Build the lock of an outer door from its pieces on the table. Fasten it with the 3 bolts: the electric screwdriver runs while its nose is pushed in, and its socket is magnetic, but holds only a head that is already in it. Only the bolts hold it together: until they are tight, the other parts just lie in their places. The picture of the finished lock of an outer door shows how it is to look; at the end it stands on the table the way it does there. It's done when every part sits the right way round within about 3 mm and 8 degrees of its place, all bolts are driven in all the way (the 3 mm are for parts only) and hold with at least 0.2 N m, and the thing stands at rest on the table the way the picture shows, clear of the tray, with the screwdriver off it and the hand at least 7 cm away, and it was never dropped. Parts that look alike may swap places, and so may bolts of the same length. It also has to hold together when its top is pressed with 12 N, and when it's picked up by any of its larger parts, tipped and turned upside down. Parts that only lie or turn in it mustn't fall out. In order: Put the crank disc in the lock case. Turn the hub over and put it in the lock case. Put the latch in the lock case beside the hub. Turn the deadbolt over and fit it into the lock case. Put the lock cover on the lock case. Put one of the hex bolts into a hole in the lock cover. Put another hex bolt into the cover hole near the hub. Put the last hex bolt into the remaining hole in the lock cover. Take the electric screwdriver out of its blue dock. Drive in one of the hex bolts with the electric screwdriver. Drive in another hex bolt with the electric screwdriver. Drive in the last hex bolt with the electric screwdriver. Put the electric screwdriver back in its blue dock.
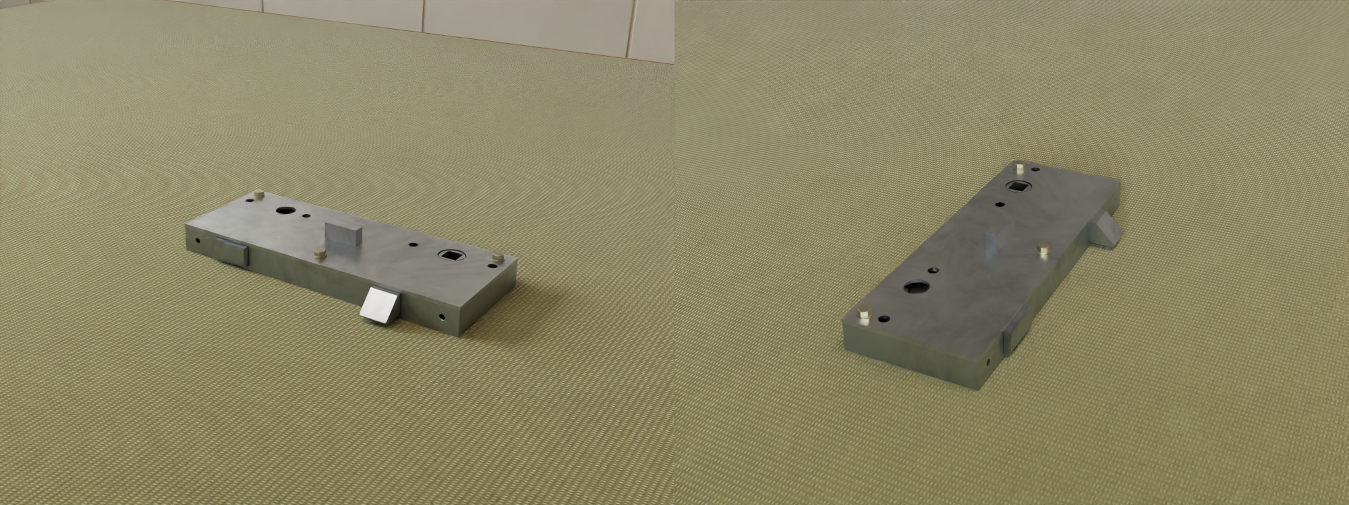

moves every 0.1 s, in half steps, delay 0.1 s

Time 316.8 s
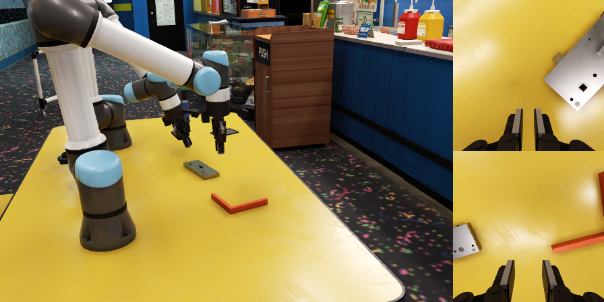C519 R491619597501600500520500402029 L460637672532595508468519407011

L519492565531522510500
L519490565530522512500
L521488565530522514500
L520488567528520513500
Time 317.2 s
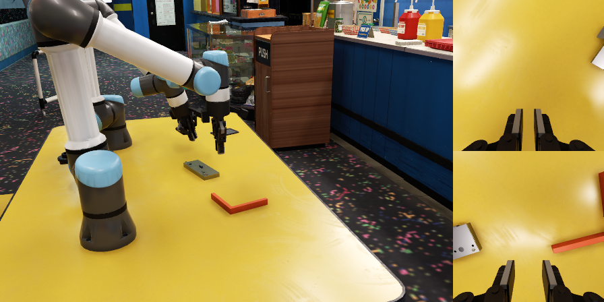C519 R491619597501600500520500402029 L464635686527593523451534420011

L520490567528520513500
L520492567527522515500
L522496567529522518500
L520498567528520519500
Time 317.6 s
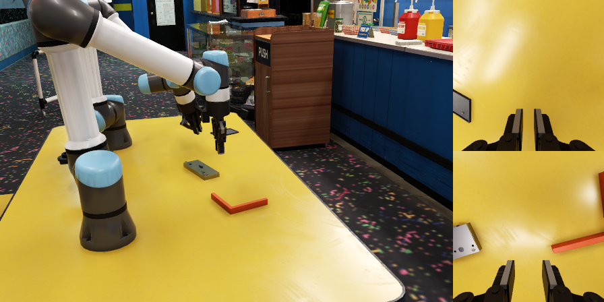C519 R491619597501600500520500402029 L468633701522590537435542437011

L519498565526520519500
L520502567526520519500
L524508570526518521500
L524508568526518521500
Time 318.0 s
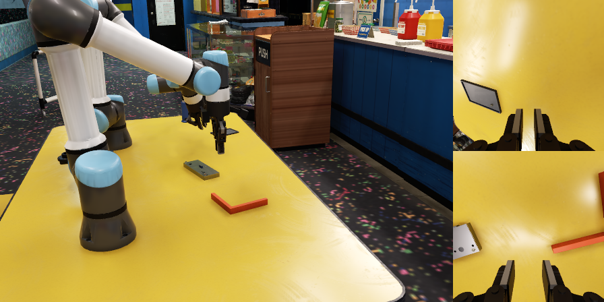C519 R491619597501600500520500402029 L472633716516584551420542456011

L523508564525518523500
L523508564525518525500
L523506566525516525500
L523504566523516524500
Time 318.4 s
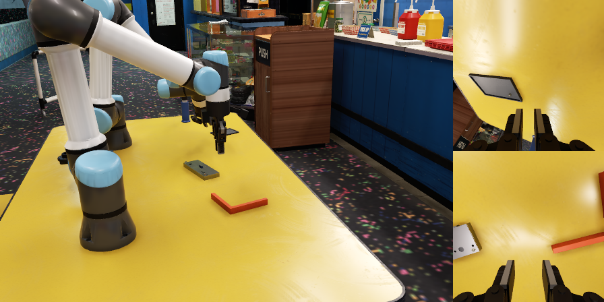C519 R491619597501600500520500402029 L477634730509576564409532474011

L523504564522516526500
L523506566522516528500
L520506567522514528500
L517512562521512524500
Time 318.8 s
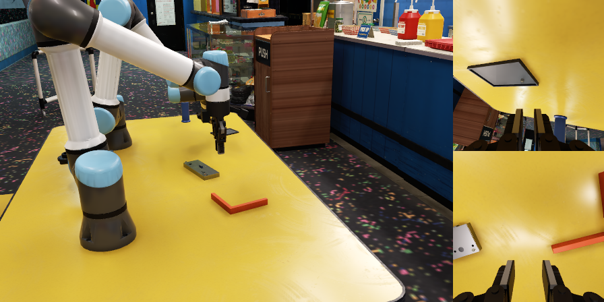C519 R491619597501600500520500402029 L482635744503567574402516489011

L515522553517510521500
L512534542511506515500
L510542527
L506538518504502501500
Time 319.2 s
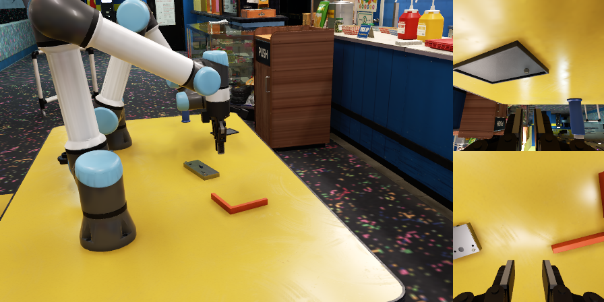C519 R491619597501600500520500402029 L485640756498558581400501497011

L502526509
L501514502
hold
hold
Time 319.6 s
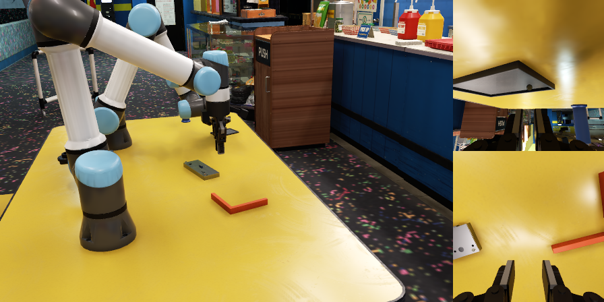C519 R491619597501600500520500402029 L486646759498557582400500497011

hold
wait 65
L500502502
L499504504
L499510506500502500500
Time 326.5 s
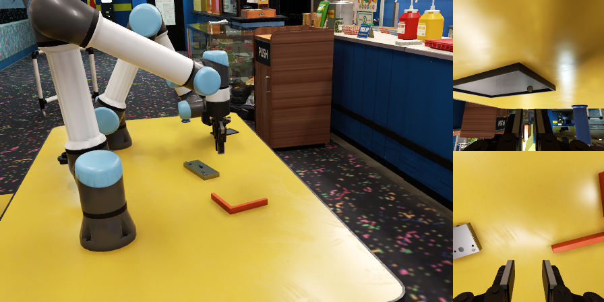C519 R491619597501600500520500402029 L486646759498557582400500497011

L498514508
L498518510500502500500
L498518510500502500500
L499516506
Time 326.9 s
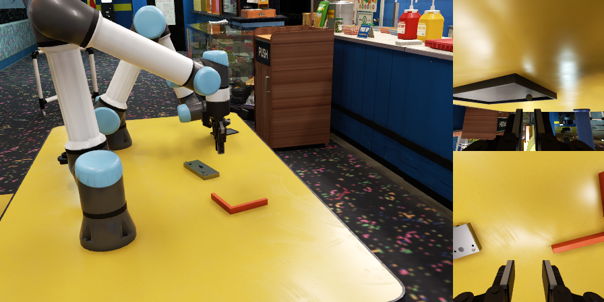C519 R491619597501600500520500402029 L486649761499557582400501499011

L500512502500502500500
L500508500
L500508500
L500506500
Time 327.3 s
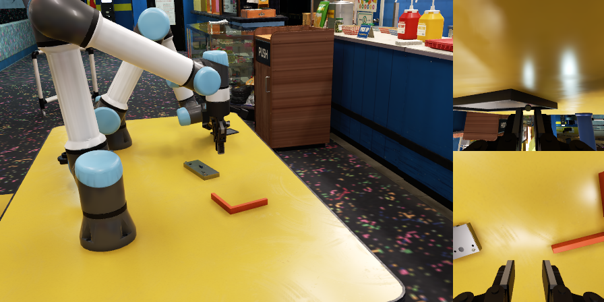C519 R491619597501600500520500402029 L486652761500557582400500500011

L500504500
hold
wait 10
L500502500500500500496
hold
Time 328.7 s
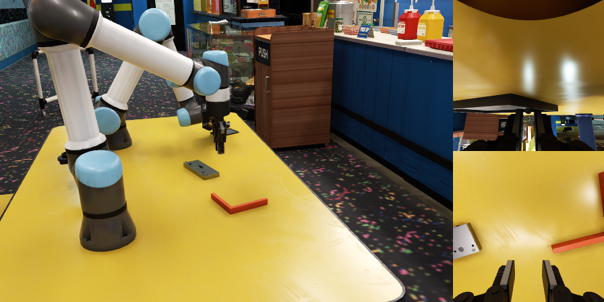C519 R491619597501600500520500402029 L486652761500557582400500500011

hold
L500502500500500500497
hold
hold
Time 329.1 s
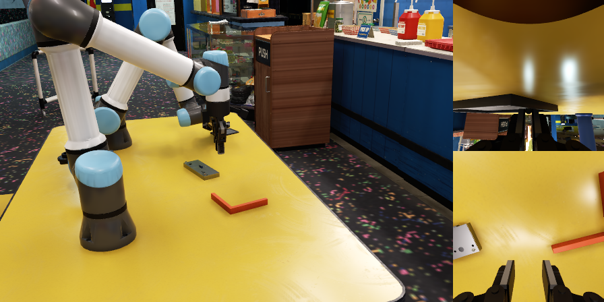C519 R491619597501600500520500402029 L486652761500557582400500500006

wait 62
L500498500
L500488498
L500472492498500501500
L499456481497502503500
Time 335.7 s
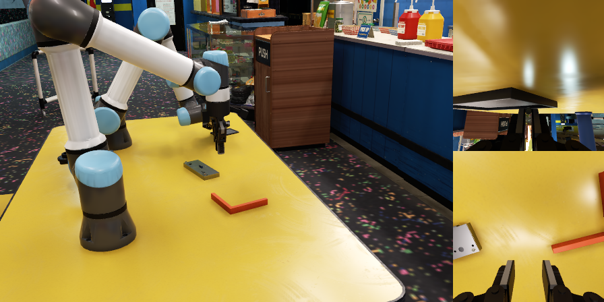C519 R491619597501600500520500402029 L486650761500557582400500500006

L498452467492502506500
L497466448486504513500
L495482431481508520500
L495488420476510523500
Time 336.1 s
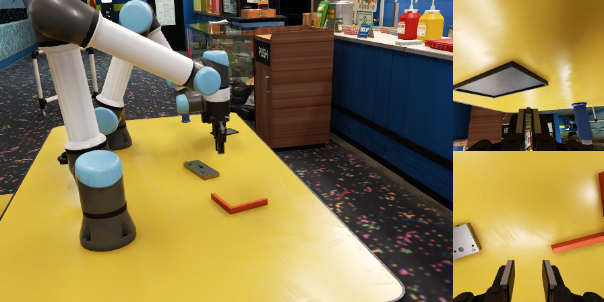C519 R491619597501600500520500402029 L485642752498562578400493503006

L494490416473510524500
L496488417473510524500
L496486418471512524500
L493486420472512522500
